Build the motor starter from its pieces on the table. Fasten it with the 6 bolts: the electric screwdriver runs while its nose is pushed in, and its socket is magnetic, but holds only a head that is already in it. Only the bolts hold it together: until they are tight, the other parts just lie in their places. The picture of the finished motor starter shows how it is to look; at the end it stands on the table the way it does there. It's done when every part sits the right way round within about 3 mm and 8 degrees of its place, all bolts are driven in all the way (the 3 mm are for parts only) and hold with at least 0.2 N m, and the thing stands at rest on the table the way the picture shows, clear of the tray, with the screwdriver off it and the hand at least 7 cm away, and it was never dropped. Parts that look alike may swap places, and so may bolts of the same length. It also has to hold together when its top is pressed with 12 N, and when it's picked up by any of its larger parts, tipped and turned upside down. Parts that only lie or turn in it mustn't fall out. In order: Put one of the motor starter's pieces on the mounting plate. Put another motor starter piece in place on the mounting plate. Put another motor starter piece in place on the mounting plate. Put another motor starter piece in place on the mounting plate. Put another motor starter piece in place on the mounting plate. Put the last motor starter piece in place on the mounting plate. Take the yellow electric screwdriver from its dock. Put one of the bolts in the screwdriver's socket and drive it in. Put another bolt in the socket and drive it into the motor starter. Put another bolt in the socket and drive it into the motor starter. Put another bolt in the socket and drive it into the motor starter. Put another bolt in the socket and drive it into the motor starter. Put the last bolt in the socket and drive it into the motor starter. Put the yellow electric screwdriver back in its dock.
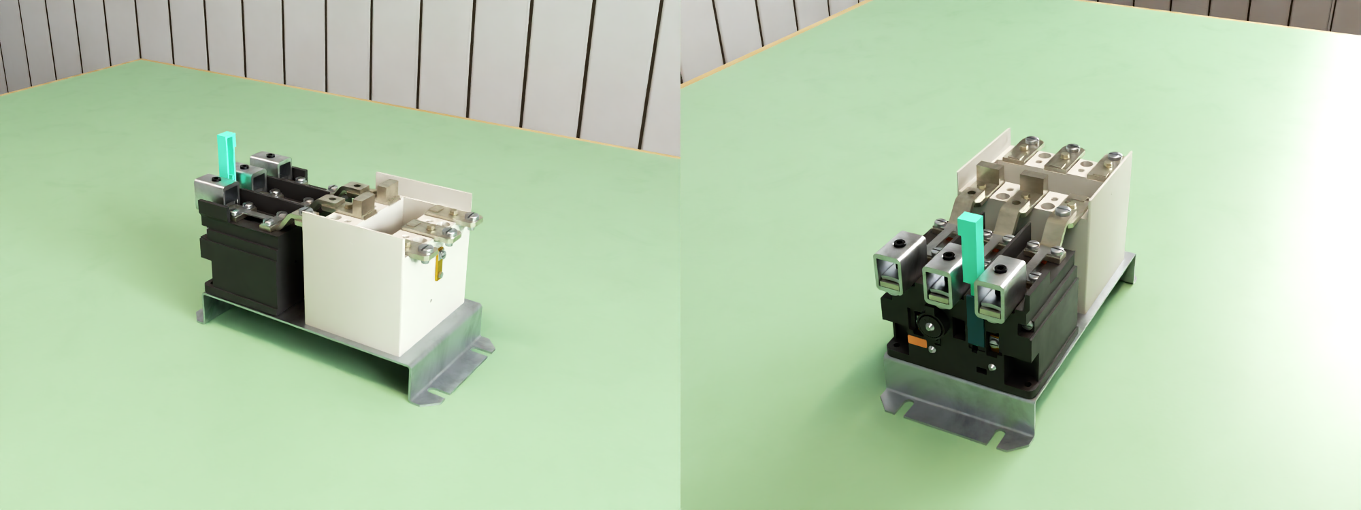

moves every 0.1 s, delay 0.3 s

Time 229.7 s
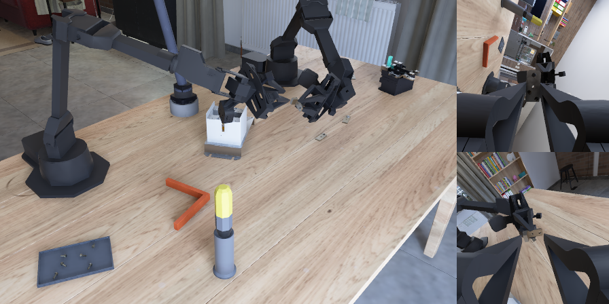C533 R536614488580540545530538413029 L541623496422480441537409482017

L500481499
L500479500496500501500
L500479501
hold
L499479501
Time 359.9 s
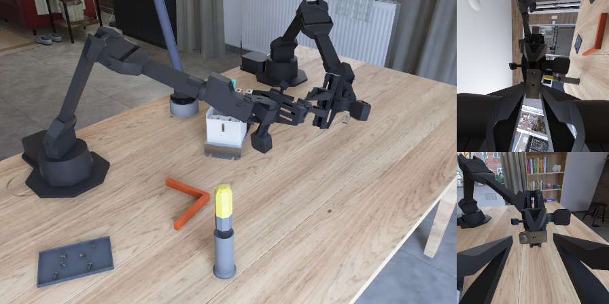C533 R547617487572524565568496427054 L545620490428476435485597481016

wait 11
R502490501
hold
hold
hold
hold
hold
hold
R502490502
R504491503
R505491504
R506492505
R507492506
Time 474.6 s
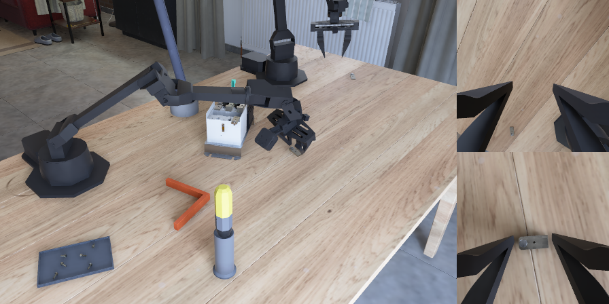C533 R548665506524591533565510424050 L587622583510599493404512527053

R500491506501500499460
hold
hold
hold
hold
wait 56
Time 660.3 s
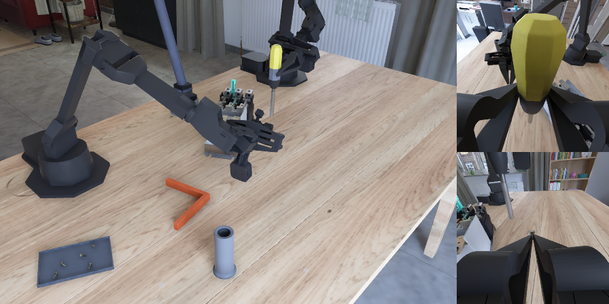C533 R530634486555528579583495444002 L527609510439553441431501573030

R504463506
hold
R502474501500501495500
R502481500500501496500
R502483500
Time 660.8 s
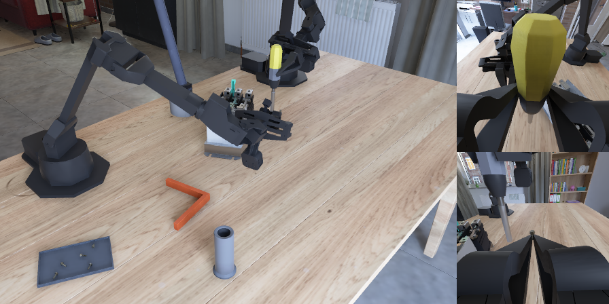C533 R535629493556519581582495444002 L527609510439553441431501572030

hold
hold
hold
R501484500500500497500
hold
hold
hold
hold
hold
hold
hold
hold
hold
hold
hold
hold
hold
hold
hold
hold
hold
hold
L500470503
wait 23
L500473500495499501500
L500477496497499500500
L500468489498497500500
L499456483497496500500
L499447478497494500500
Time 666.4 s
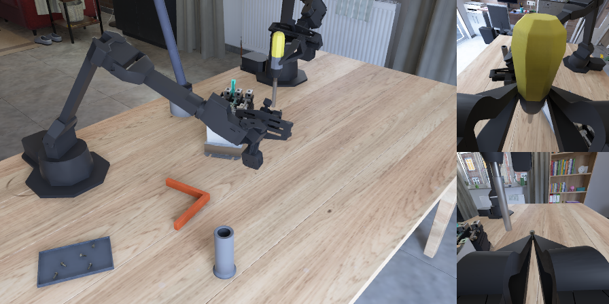C533 R535628493556519580582495444002 L528598504444554437426501567030

L501467489495494499500
hold
hold
hold
hold
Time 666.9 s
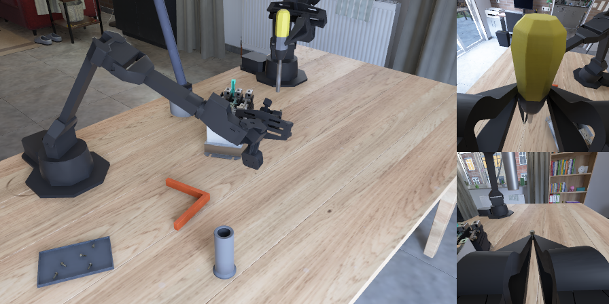C533 R535628493556519580582495444002 L529584495454553429417503555030

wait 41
L498481504496500501500
L498474508494500501500
L497475509493500501500
L497481509
L496484509492500501500
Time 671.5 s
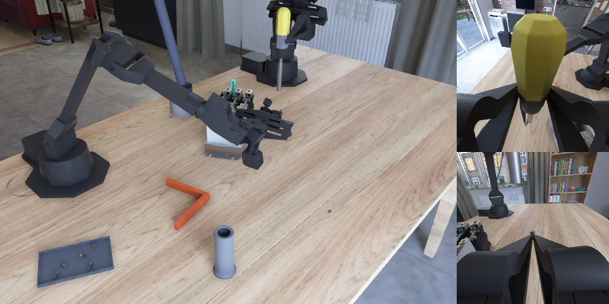C533 R535628493556519581582495444002 L530583494456553428416504555030

L496484510
L497482510
L497478510
L498473510
hold
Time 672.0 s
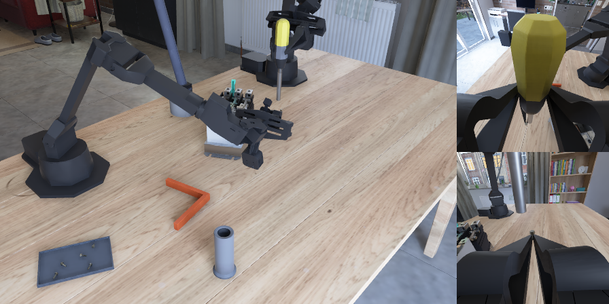C533 R535628493556519581582495444002 L529590494456553428416505555030

hold
hold
hold
hold
hold
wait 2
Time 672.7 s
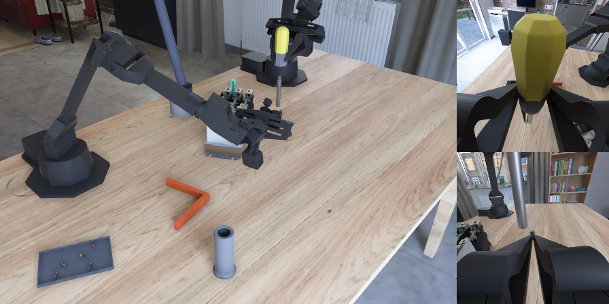C533 R535628493556519581582495444002 L529594494456553428416504555030

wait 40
L502464508
L506467507
L509469507
L510471507
L507472507
L503472507
L500472507
L499472506
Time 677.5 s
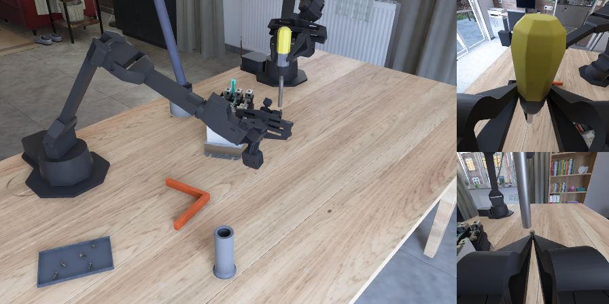C533 R535628493556519581582495444002 L531594494455552428417505555030

hold
L499471507
L499471507
hold
hold
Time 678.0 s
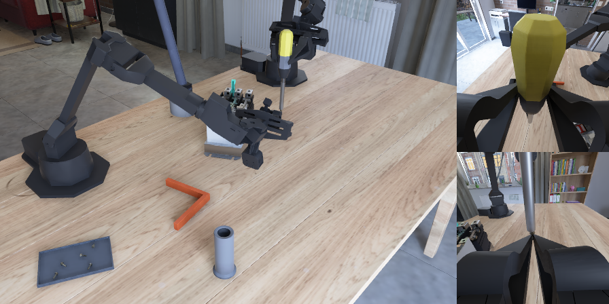C533 R535628493556519581583495444002 L531595494455552427416505555030

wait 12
L499473506
L499476505
L499478505
L498480504
L498481504
L499483503
hold
hold
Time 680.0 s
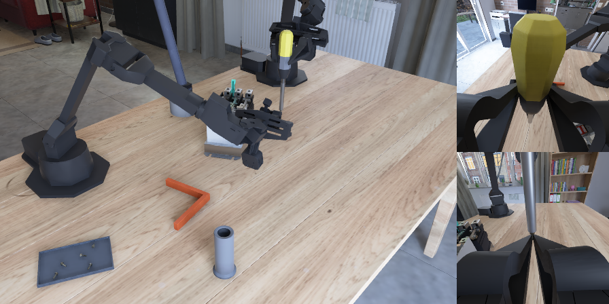C533 R535629493556519581583495444002 L531596493455551426416505554030

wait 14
L500483505
L501484506
L502486507
L503489507
L504493506
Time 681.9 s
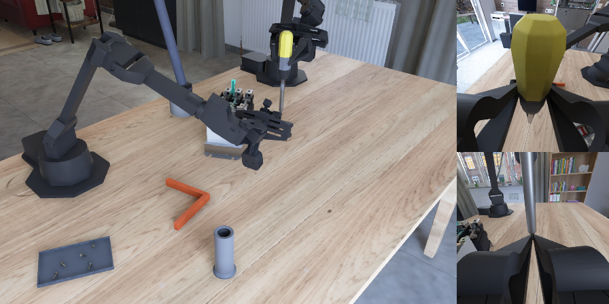C533 R535629493556520580583495444002 L531596493455550426416505554030

L505496506
L505497505
L505497505
L504495504
L503492502
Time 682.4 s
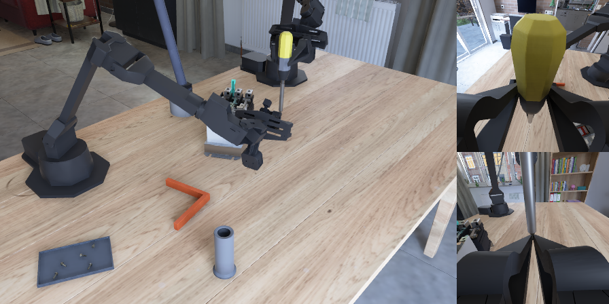C533 R535629493556520581583495444001 L531597494455549425416506555030

L502490501
L501489502
L500488502
hold
hold
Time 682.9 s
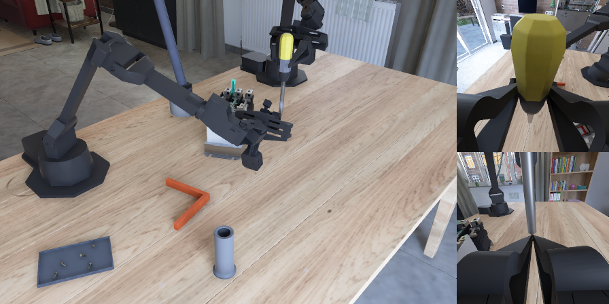C533 R535630493556520581583495444001 L531598495455548425416505554030

hold
hold
hold
hold
hold
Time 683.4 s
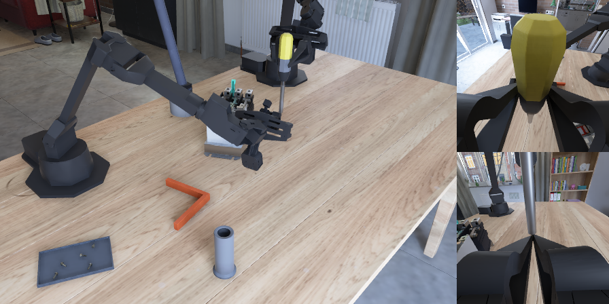C533 R535630493555520581583495444001 L531598495455549425416506554030

hold
hold
hold
hold
hold
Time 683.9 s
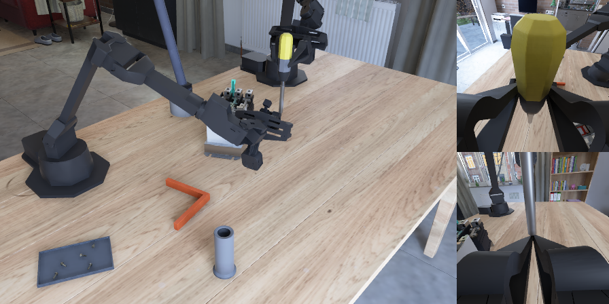C533 R535630494555520581583495444001 L531598495455549425416506554030

hold
hold
hold
hold
L500485501
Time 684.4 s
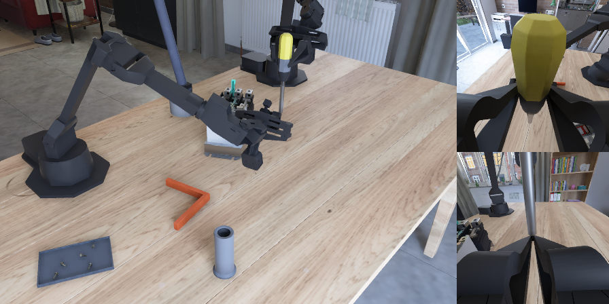C533 R535630494556520581583495444001 L531598495455549425416506554030

L499480500497499502500
R501486500500500497500 L500485502497500500500
hold
R500487500
hold
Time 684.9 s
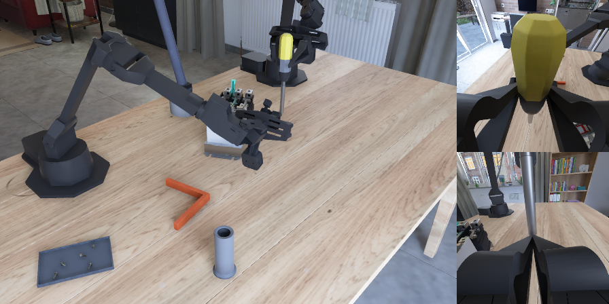C533 R535629494556520581583495444000 L532598495455550426416506554030

hold
hold
hold
hold
hold
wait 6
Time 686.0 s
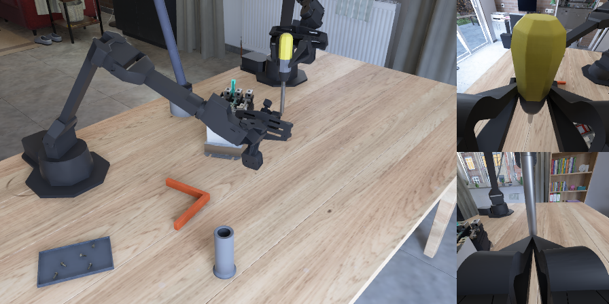C533 R535629494556520581583495444000 L532598495455550426416507555030

hold
hold
hold
hold
hold
hold
hold
hold
hold
hold
hold
hold
hold
hold
hold
hold
hold
hold
hold
hold
hold
hold
hold
hold
hold
hold
hold
hold
hold
hold
hold
hold
hold
hold
hold
hold
hold
hold
hold
hold
hold
hold
hold
hold
hold
hold
hold
R501486500
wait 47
R501486500500500497514
R501486500500500497509
hold
hold
R501486500500500497510
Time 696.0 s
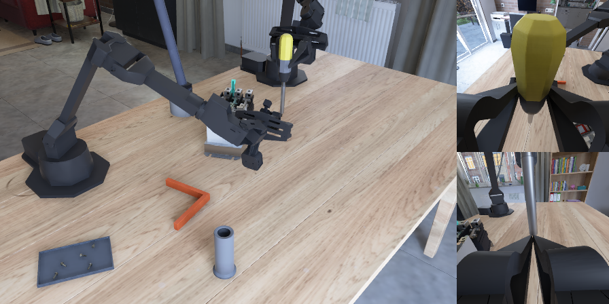C533 R535630493556520581583495444005 L532598495455550426416507555030

L500480501
L500477501496499501500
L500471501
L499466501
L499465502
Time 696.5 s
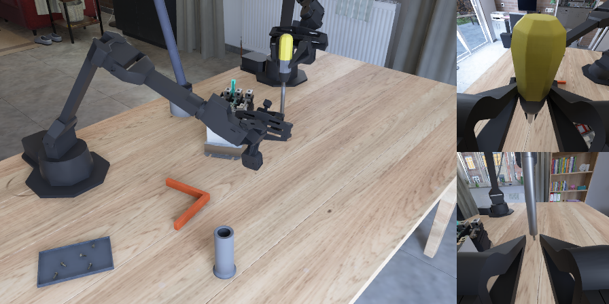C533 R535630493556520581583495444018 L532598495456550426416507555030

L499467502
L499471502
hold
hold
hold
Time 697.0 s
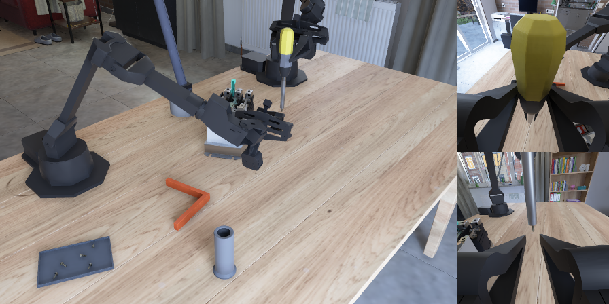C533 R535630493556520581583495444018 L532594495456550425416506554030

hold
hold
hold
hold
hold
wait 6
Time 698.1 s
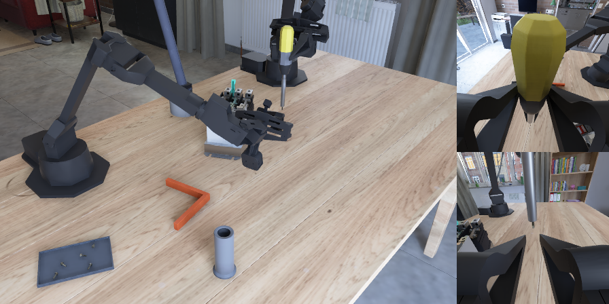C533 R535630493556520581583495444018 L532593495456550425416506554030

hold
hold
hold
hold
hold
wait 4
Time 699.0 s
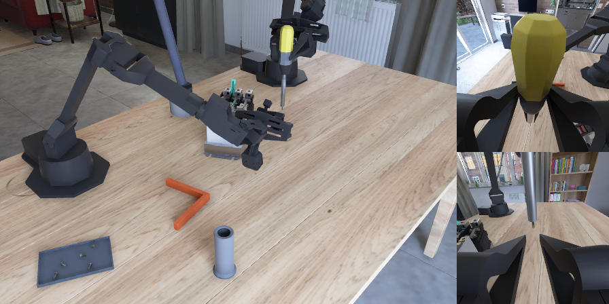C533 R535629493556520581583495444018 L532593495456550425416506554030

hold
hold
hold
hold
hold
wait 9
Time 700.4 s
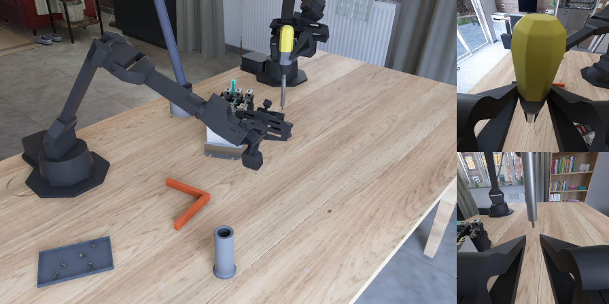C533 R535629493556520581583495444018 L532593495456550425416507554030

hold
hold
hold
hold
hold
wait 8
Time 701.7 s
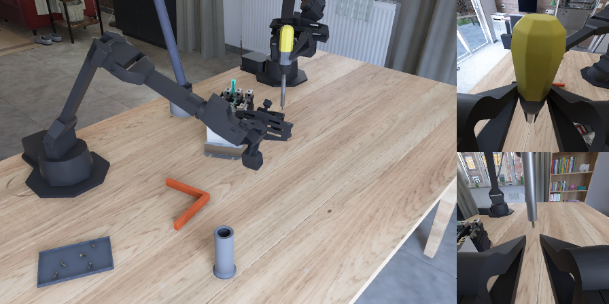C533 R535629493556520581583495444018 L532593495456550425416507554030

hold
hold
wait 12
R498483499498500495500 L496476506495501500500
R493477496494499492500 L491467513494503500500
R484477490489497489500 L481462523494507500500
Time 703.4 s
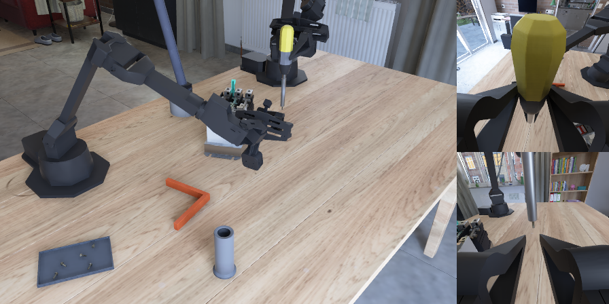C533 R535629493556520581583495444018 L532593495456550425416507554030

R475478480483495487500 L468461533494512501500
R470480474481494486500 L461459538494515501500
R469484474482494487500 L461462537494515501500
R471486476484494489500 L464467534495513501500
R472486478485495490500 L466471531495512501500
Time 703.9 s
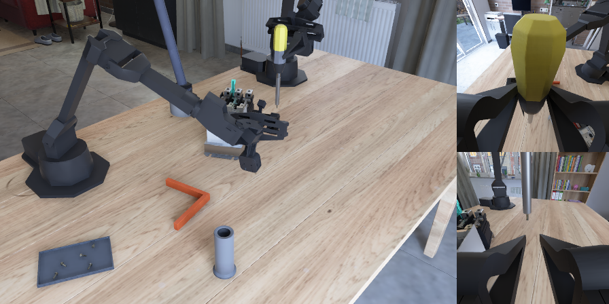C533 R529630489554527580584481450018 L525592500449551430422507562030

R474486479485495491500 L467471530495512501500
R474486478486495491500 L469470530495512502500
R475486478486495491500 L470470530495512502500
R475487477486494491500 L471470530494512502500
R475488477486494491500 L470470531494512502500
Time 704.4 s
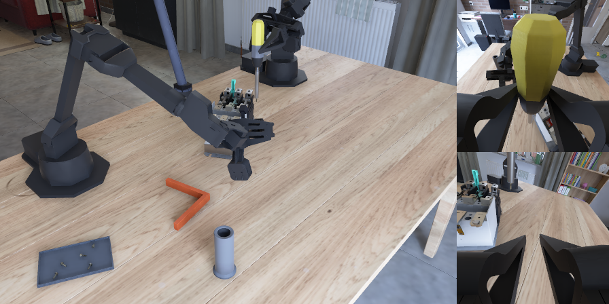C533 R519633481550538578586465462018 L513593508439552441433506574030

R474489477486494492500 L469471531495512502500
R474490477486495492500 L468471532495512502500
R474490478487495492500 L468472532495512502500
R470491475485494492500 L467474533495513502500
R464493469481492491500 L466479536495515502500
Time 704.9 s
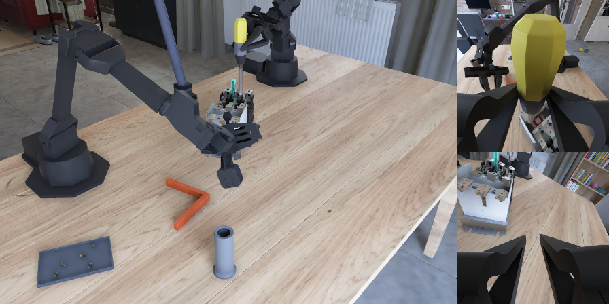C533 R510636472547548574586454476018 L502594516430552451446505584030

R456495462478490491500 L469489533496514502500
R451499457476489491500 L475503526498511502500
R448501455476489491500 L483507517499507502500
R448503455475489492500 L490503510
R449503455475489493500 L495498505
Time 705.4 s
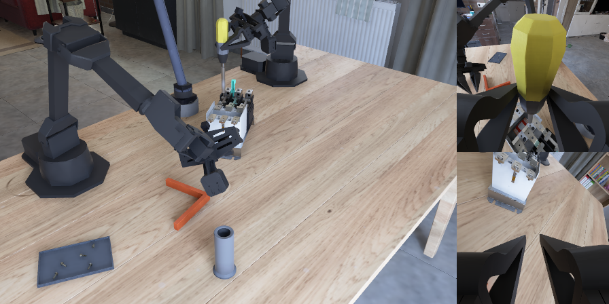C533 R496639460543561567583444497018 L490598525423553465461504592030

R450502455475489494500
R451501455475489495500
R450499456476489497500
R449498457476488498500
R449499458476488499500
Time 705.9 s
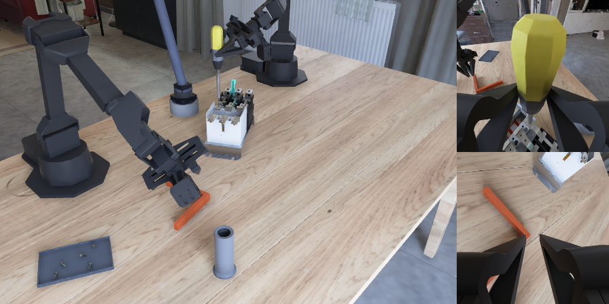C533 R476645443537576553577443528018 L488602528422553468464504593030

R448499458477487500503
R447500456477487501500
R446500456478486502500
R447500456478486503496
R447499458478486504500
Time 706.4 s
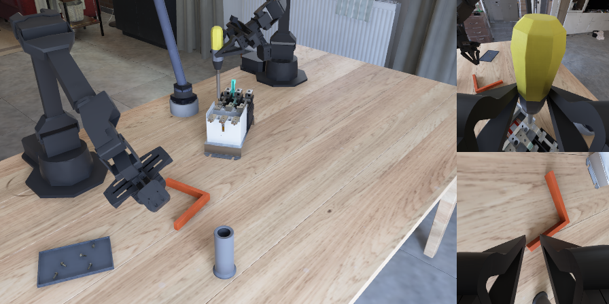C533 R457649427528589536569455556021 L488602528422553468464504593030

R447499460478486505500
R445501462480485506500
R443506463483484508500
R444509464485485508500
R449510467487486508500
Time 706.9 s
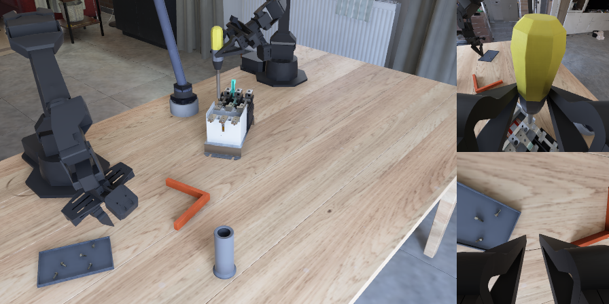C533 R436653412516597517557477578017 L488602528422553468464504593030

R458512473490489507500
R470516481493493505500
R482517488495496503500
R492515493497498502500
R497511497
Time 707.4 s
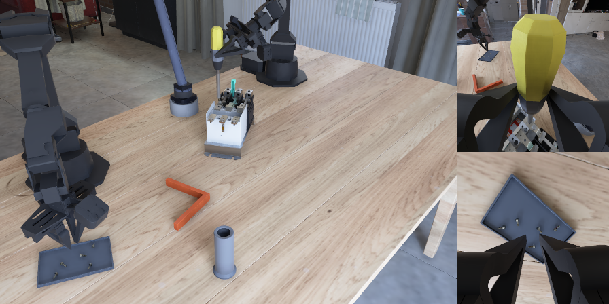C533 R419657401505600504544494590017 L488602528422553468464503593030

hold
hold
hold
hold
hold
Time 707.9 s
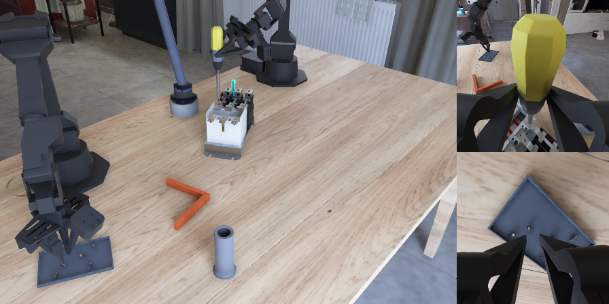C533 R416661398503600501542498591017 L488602528422553468464503593030

hold
hold
hold
hold
hold
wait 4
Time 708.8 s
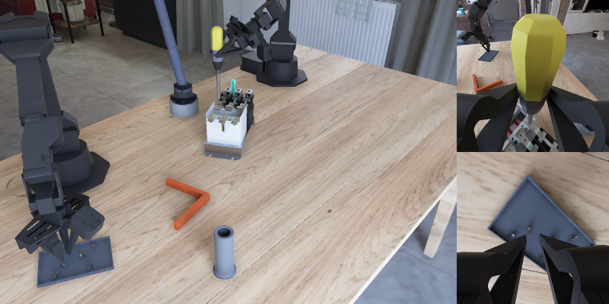C533 R416661398503600501542498591017 L488602528422553468464503593030

hold
hold
hold
hold
hold
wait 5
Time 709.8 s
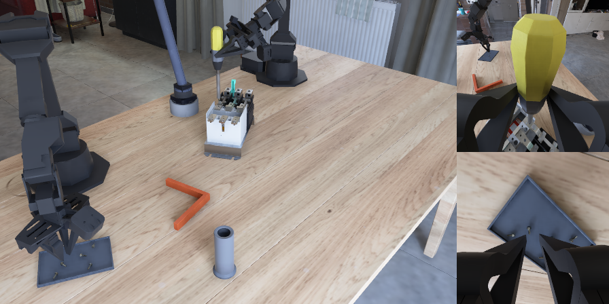C533 R416661399503600501542498591017 L488602528422553468464503593030

hold
hold
hold
hold
hold
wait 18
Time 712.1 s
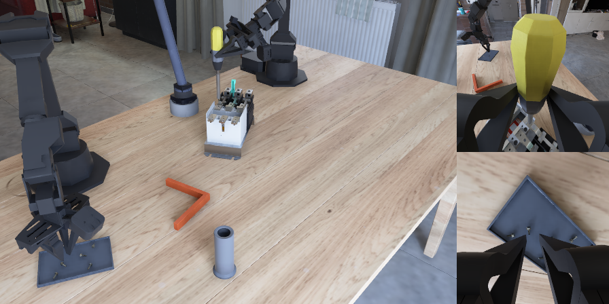C533 R416661399503600501542498591017 L488602528422553468464503593030

hold
hold
hold
hold
hold
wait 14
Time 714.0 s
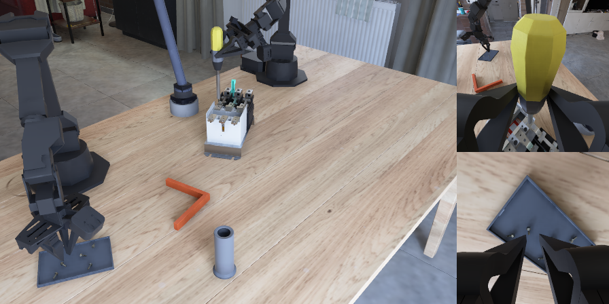C533 R416662399503600501542498591017 L488602528422553468464503593030

hold
hold
hold
hold
hold
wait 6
